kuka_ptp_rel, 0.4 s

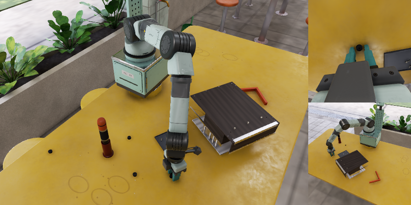R joints 28 70 -20 78 31 38 59, 435 -393 12, 0 0 -100, -87 50 0, 27. Camera 673 -879 911, -42 60 -68, 82 57 0

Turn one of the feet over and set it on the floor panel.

PTP_REL {A1 0.20, A2 -0.17, A3 -0.03, A4 0.06, A5 -0.07, A6 0.12, A7 -0.17}
